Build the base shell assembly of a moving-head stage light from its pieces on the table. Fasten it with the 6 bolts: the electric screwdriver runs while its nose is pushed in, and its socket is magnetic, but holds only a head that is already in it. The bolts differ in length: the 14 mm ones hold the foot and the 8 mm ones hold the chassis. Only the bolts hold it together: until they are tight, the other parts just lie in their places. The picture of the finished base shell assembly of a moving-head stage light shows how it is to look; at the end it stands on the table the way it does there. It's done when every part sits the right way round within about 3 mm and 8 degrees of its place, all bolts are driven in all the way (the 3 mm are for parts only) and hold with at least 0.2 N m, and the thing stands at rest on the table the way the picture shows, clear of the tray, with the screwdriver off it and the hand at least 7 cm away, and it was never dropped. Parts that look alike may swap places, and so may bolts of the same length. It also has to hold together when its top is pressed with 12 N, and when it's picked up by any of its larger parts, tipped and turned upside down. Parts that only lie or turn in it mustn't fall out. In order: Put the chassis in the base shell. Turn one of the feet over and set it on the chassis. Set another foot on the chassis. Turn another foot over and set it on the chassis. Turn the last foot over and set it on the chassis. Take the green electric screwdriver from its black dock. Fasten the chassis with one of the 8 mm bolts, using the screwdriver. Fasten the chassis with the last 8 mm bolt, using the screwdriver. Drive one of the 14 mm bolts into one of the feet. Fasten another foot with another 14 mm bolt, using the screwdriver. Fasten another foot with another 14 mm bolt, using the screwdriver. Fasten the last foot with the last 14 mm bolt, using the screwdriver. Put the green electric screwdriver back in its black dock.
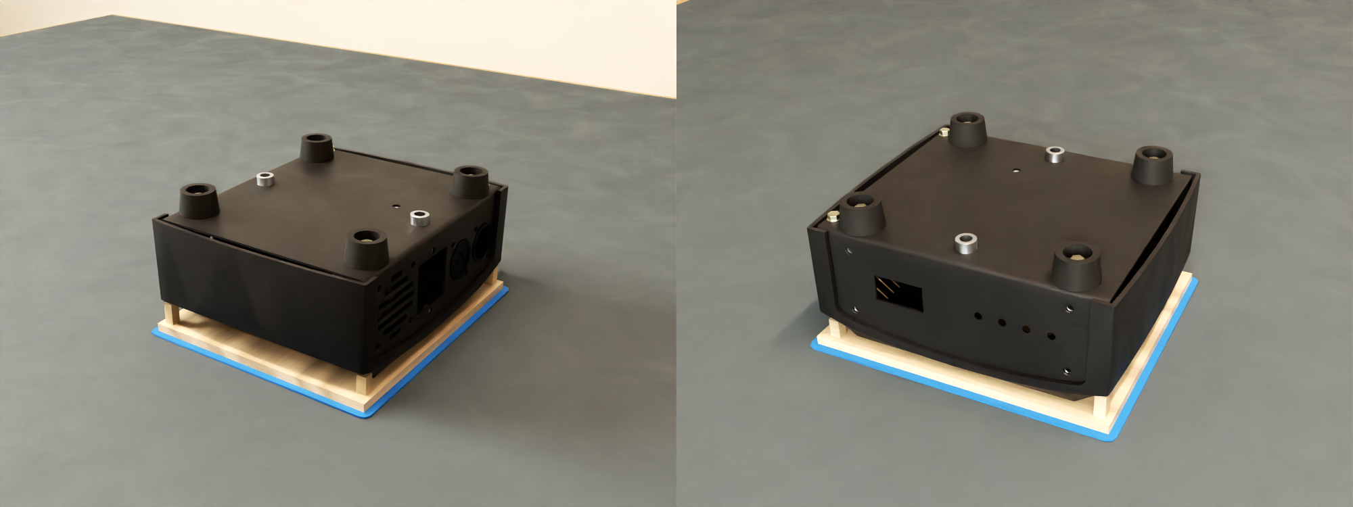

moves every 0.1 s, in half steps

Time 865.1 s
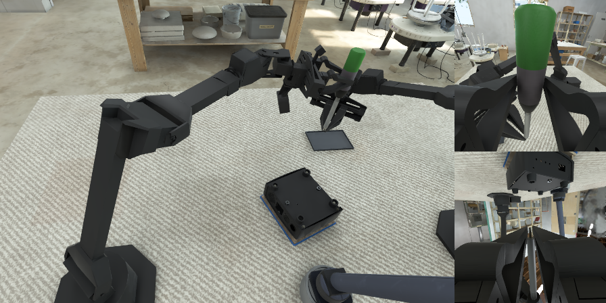C546 R571615378451526417586496448011 L576575380598517495494503400032

R496460499505500508500
R496462499
R496472499504500506500
R498484499503500503500
R500490504
R505494510501500503506
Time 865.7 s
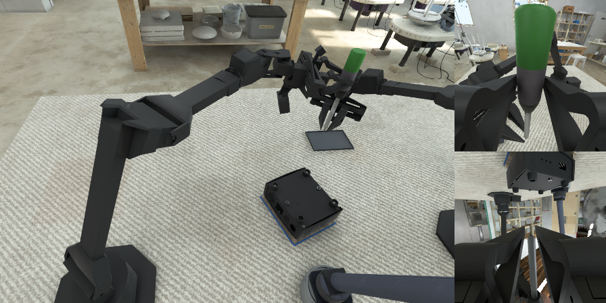C546 R570615378451526417585496448014 L576575380598517494494503400032

R512496520499500502500
R518498531499500502505
R520494536
R517494533
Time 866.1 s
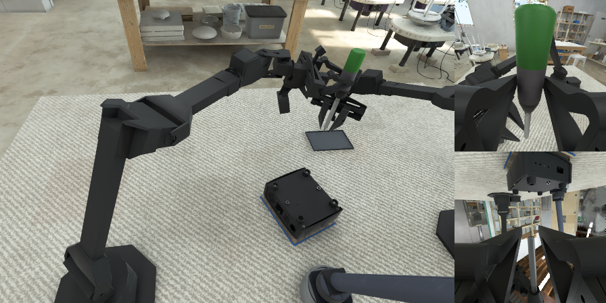C546 R573616381451525416586495448022 L576575380598517494494503400032

R513492522
R506490513
hold
hold
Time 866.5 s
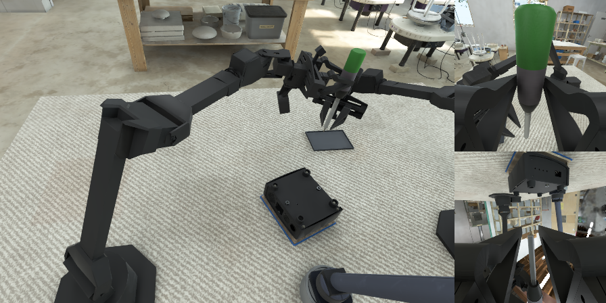C546 R574616383451525416585495448022 L576575380598517494494503400032

hold
hold
hold
hold
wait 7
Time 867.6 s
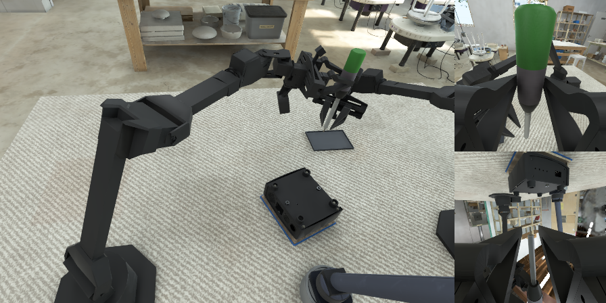C546 R574616384451525416585495448022 L576575380598517494494503400032

hold
hold
hold
hold
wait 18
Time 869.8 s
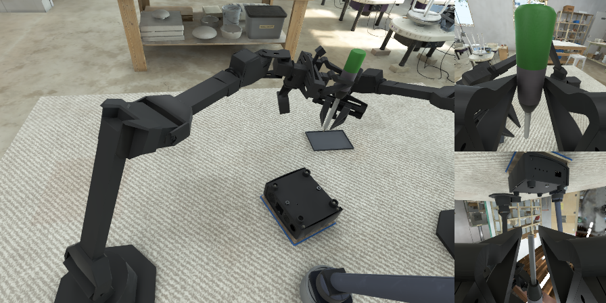C546 R574616384451525416585495448022 L576575380598517494494503400032

hold
hold
hold
hold
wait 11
